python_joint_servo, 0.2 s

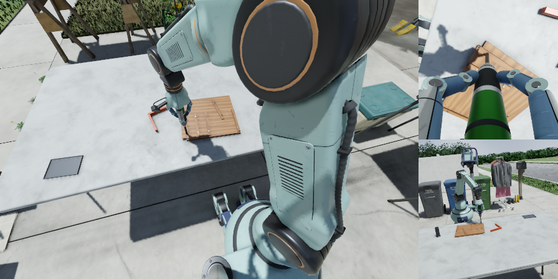R joints -26 19 95 -4 57 29, 432 219 164, -2 1 -100, 100 -1 -2, 28, tips 0 -23 146, 18 11 146, -18 11 146. Torso joints 180. Base. Head -14 62. Camera 40 194 650, 46 -11 -88, -24 -97 0
arm.servo_j([-0.457, 0.330, 1.657, -0.073, 1.001, 0.509])
arm.gripper.move(0.028)
arm.move_thumb(0.000, -0.023, 0.146)
arm.move_index(0.018, 0.011, 0.146)
arm.move_middle(-0.018, 0.011, 0.146)
torso.move(0.180)
base.move(0.000, 0.000, 0.000)
head.move(-0.245, 1.081)

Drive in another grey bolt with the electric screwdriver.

arm.servo_j([-0.408, 0.374, 1.580, 0.003, 1.077, 0.418])
arm.gripper.move(0.013)
arm.move_thumb(0.000, 0.007, 0.130)
arm.move_index(-0.016, -0.009, 0.120)
arm.move_middle(0.015, -0.009, 0.121)
head.move(-0.247, 1.079)
